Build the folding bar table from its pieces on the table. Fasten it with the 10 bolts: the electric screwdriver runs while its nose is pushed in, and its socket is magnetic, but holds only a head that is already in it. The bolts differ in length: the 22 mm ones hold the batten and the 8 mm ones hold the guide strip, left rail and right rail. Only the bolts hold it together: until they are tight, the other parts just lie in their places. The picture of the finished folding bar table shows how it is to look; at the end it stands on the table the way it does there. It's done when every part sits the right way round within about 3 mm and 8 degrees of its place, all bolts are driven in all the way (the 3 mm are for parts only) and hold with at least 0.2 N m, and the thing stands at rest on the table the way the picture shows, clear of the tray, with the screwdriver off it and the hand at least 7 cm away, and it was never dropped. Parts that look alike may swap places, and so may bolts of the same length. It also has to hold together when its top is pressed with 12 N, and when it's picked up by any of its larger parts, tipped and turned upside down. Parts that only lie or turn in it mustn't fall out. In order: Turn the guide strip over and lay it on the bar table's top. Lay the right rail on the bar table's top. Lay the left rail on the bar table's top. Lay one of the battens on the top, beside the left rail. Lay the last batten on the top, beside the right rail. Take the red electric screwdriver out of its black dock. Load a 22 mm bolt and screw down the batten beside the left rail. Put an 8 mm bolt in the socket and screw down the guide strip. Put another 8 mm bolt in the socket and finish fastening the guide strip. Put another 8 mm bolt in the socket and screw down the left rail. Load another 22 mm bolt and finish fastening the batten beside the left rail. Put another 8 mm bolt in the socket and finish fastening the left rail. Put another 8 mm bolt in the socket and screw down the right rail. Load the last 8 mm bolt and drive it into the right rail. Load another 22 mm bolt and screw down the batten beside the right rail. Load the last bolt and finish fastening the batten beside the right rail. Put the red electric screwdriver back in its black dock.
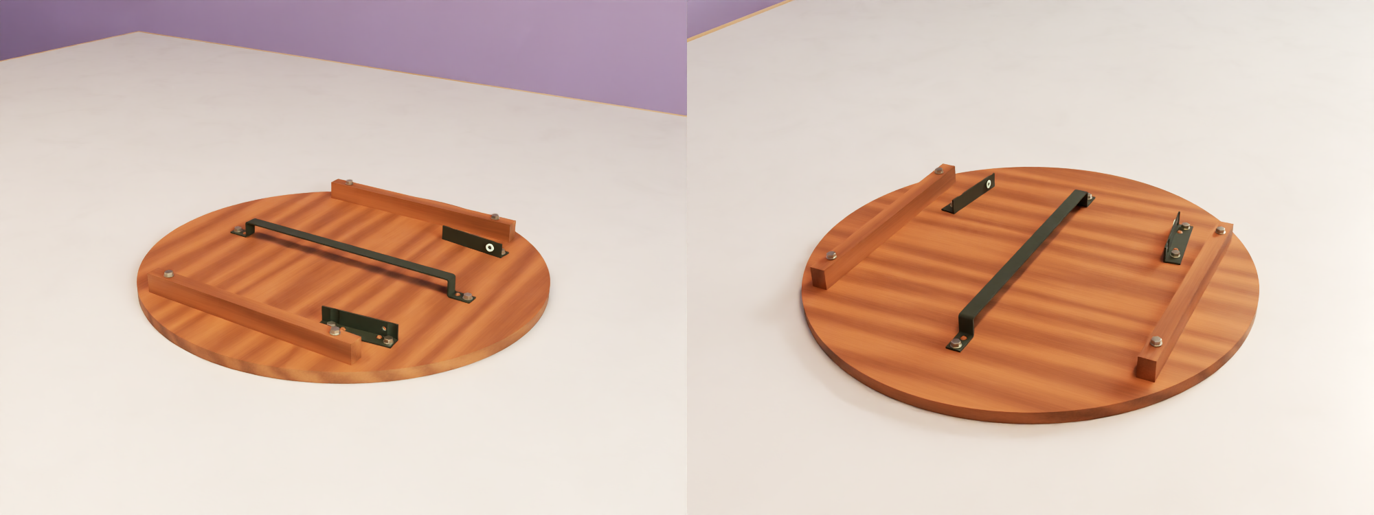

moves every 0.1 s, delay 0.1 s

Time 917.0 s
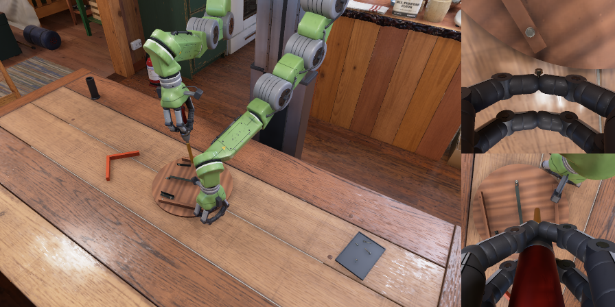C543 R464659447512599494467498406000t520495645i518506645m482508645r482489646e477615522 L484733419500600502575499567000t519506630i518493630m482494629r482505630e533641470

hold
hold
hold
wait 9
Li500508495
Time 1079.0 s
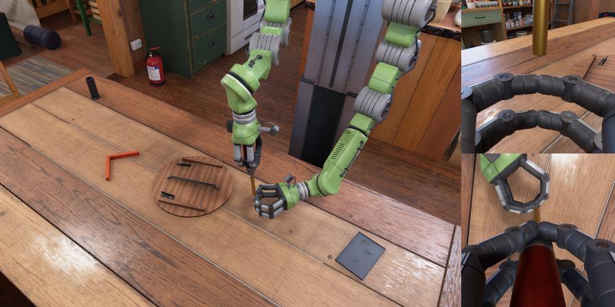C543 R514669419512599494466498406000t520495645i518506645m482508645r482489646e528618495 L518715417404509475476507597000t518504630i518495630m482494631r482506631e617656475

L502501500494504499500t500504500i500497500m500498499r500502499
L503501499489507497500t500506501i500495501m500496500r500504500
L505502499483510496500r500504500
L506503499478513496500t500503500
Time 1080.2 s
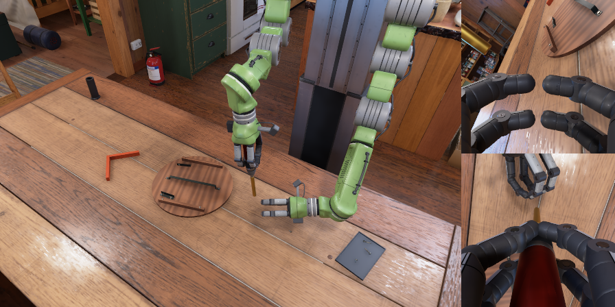C543 R514669419512599494466498406000t520495645i518506645m482508645r482489646e528618496 L525719415404520517526580553005t518511630i518489631m482490631r482511630e611655458

L507502498471521497500
L507503498471521497500
L507503499472522497500
L507502499472523496500
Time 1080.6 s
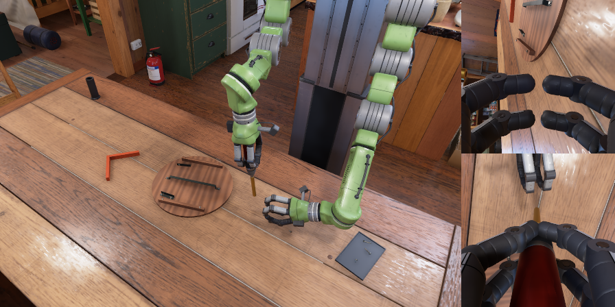C543 R514669419512599494466498406000t520495645i518506645m482508645r482489646e528618496 L528720414412535533539592506005t518511630i518489631m482490631r482511630e609653452

L507502499473523496500
L506502499473523497500
L506502499473524497500
L507502500474525496500
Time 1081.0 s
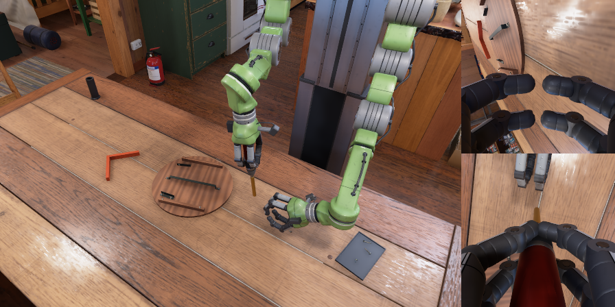C543 R514669419512599494466498406000t520495645i518506645m482508645r482489646e528618496 L531722413427554542537583458005t518511630i518489631m482490631r482511630e607652450

L507502500475525495500
L507503500475525495500
L506503501476525494500
L506503500476526493500
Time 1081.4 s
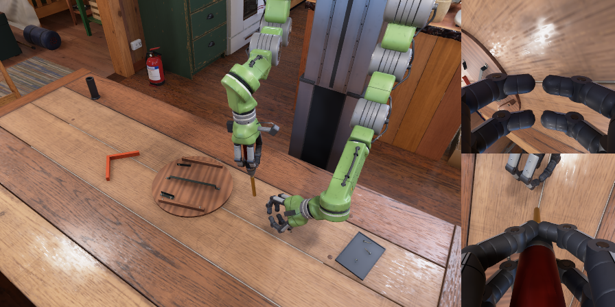C543 R514669419512599494466498406000t520495645i518506645m482508645r482489646e528618496 L534724413446573541519558421005t518511630i518489631m482490631r482511630e605651451

L507503500477527492500
L507504501478527492500
L507503501479527491500
L507504501479527489500
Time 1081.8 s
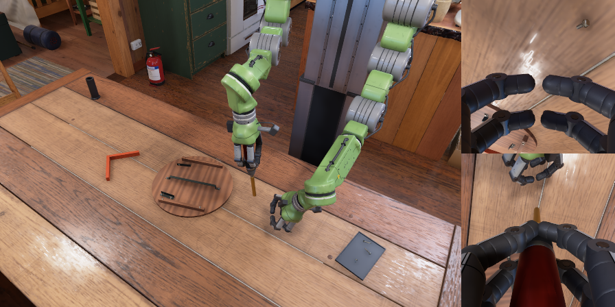C543 R514669419512599494466498406000t520495645i518506645m482508645r482489646e528618496 L537726412468590530489529405005t518511630i518489631m482490631r482511630e603651454

L507504501480526488500
L506506501483523489500
L505507501485520490500
L504509501489515492500
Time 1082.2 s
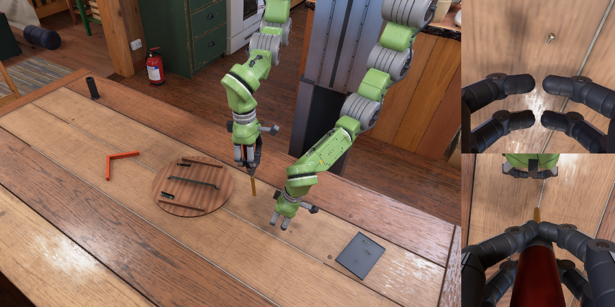C543 R514669419512599494466498406000t520495645i518506645m482508645r482489646e528618496 L540729412491599512457507410005t518511630i518489631m482490631r482511630e601652459

L504509501492511494500
L502507501495506497500
L501505501
hold
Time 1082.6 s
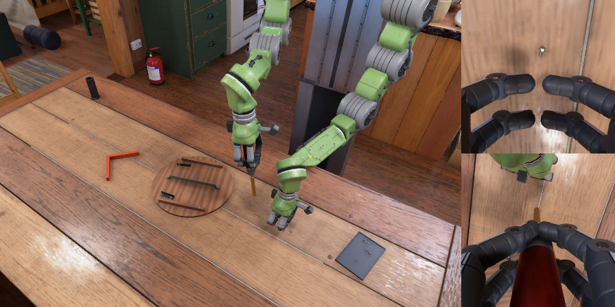C543 R514669419512599494466498406000t520495645i518506645m482508645r482489646e528618496 L542732412500600500442500418005t518511630i518489631m482490631r482511630e600653461

L501500501
hold
hold
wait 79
L501499501500501500500
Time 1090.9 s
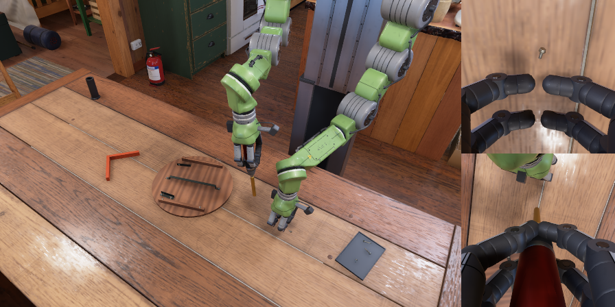C543 R514669419512599494466498406000t520495645i518506645m482508645r482489646e528618496 L542733412500600500442500418005t518511630i518489631m482490631r482511630e600653461

L502500501500502500500
L502502500500503500500
L504503499500506500500
L505504498499508500500
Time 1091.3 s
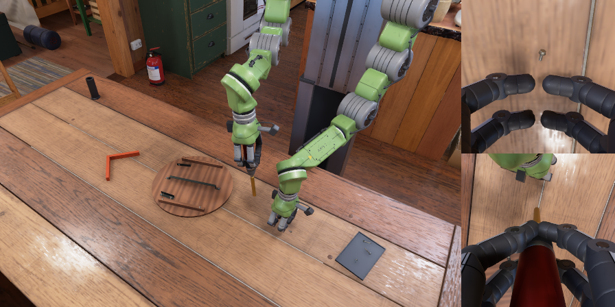C543 R514669419512599494466498406000t520495645i518506645m482508645r482489646e528618496 L542734412500600500438500421005t518511630i518489631m482490631r482511630e600654461

L506505498499510500500
L506506498500510500500
L506506499500508500500
L504506500500506500500
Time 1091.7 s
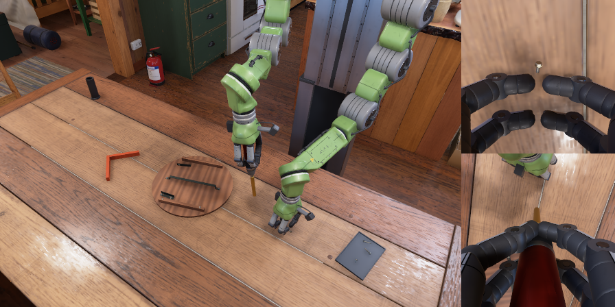C543 R514669419512599494466498406000t520495645i518506645m482508645r482489646e528618496 L544736411500600500429500429005t518511630i518489631m482490631r482511630e600654461

L502505500
L501503500
L501502501
hold
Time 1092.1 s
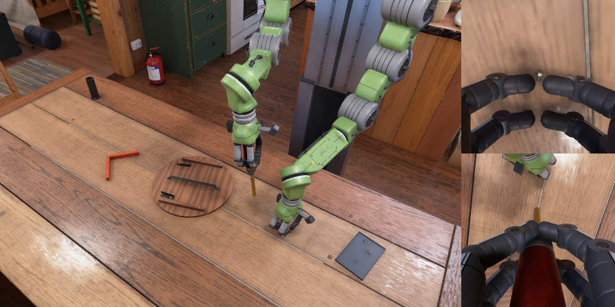C543 R514669419512599494466498406000t520495645i518506645m482508645r482489646e528618496 L545739411500600500427500432005t518511630i518489631m482490631r482511630e601654461

hold
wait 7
Lt500495500i500505500m500505500r500495500
hold
Lt500495500i500505500m500505500r500495500
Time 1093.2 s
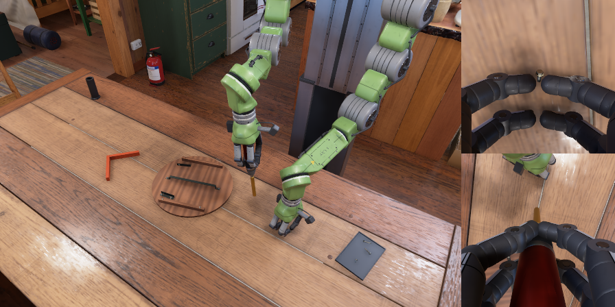C543 R514669419512599494466498406000t520495645i518506645m482508645r482489646e528618496 L545739411500600500427500432000t518507630i518492631m482493631r482508631e601654461

Lt500500499i500502499m500502499r500498499
L500500501t500499499i500503498m500503498r500497498
L500501501
L501503501
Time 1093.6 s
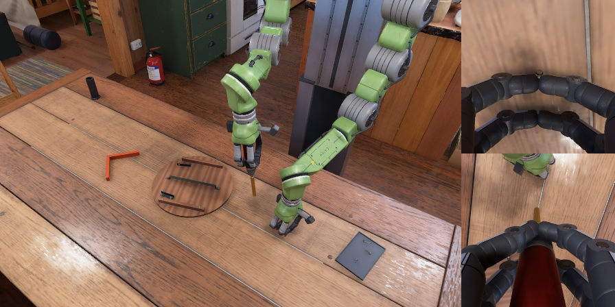C543 R514669419512599494466498406000t520495645i518506645m482508645r482489646e528618496 L545739411500600500427500432000t518507630i518493631m482494631r482507631e600654461

L501503501
L501503500
hold
hold
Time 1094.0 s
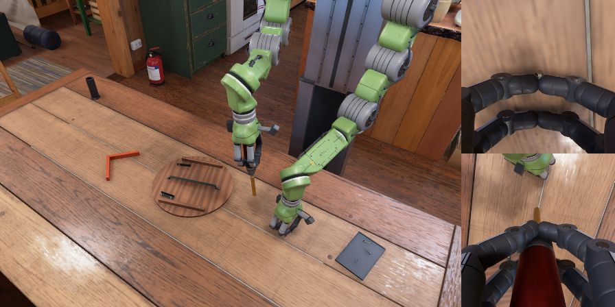C543 R514668420512599494466498406000t520495645i518506645m482508645r482489646e528618495 L545739411500600499427500432000t518507630i518493630m482494630r482507630e600654460

L501502501
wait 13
Lm500503499
L501501501i500503499
L501498501
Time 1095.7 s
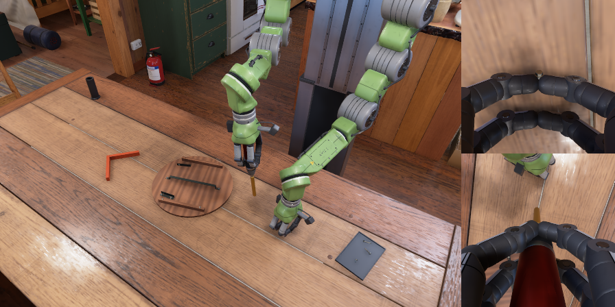C543 R514669420512599494466498406000t520495645i518506645m482508645r482489646e528618495 L545739411500600499427500432000t518507630i518493630m482494630r482507630e600654460

L501496501
L501491501t500498499
L501487501
L501487501
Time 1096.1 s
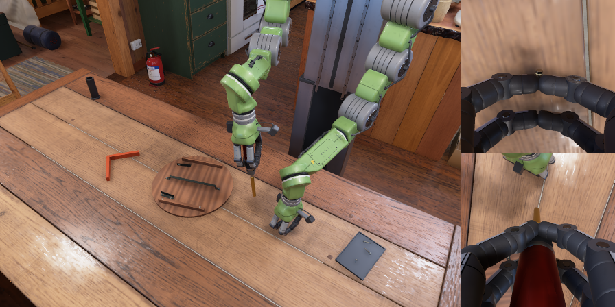C543 R514669419512599494466498406000t520495645i518506645m482508645r482489646e528618495 L545737411500600499427500432000t518507630i518493631m482494631r482507630e601654461

L501490501
L500493501
hold
hold
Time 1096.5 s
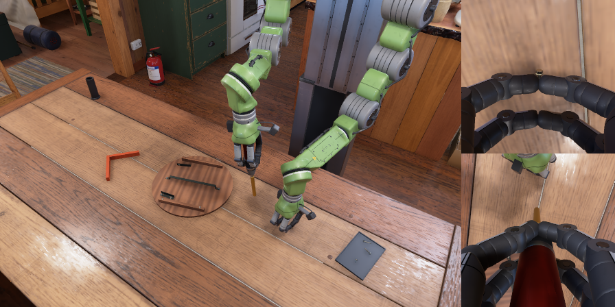C543 R514669419512599494466498406000t520495645i518506645m482508645r482489646e528618495 L545734411500600499427500432000t518507630i518493631m482494631r482507630e602654462

hold
L501499501
hold
hold
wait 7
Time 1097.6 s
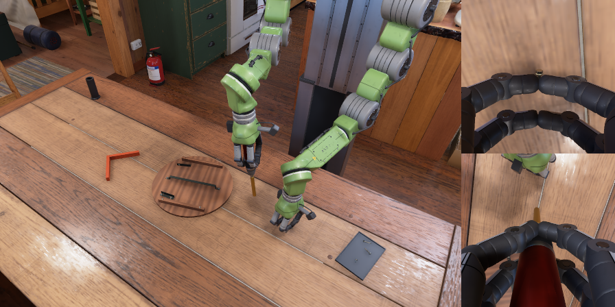C543 R514669419512599494466498406000t520495645i518506645m482508645r482489646e528618496 L545734411500600500427500432000t518507630i518493631m482494631r482507630e602654462

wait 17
Li500503499
hold
hold
hold
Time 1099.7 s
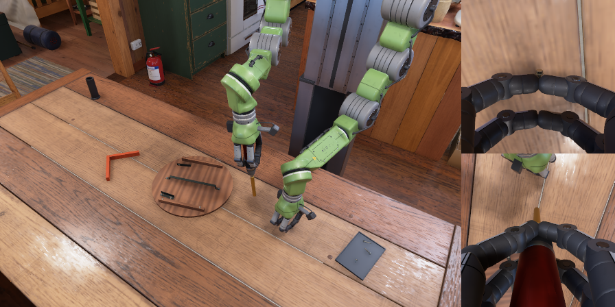C543 R514669419512599494466498406000t520495645i518506645m482508645r482489646e528618496 L545734411500600500427500432000t518507630i518494631m482494631r482507630e602654462

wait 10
L500498501
L500495501501498501500
R502498500 L500493500503494503500
R503498500 L500492499505490504500
R503498499 L499492499509484506500
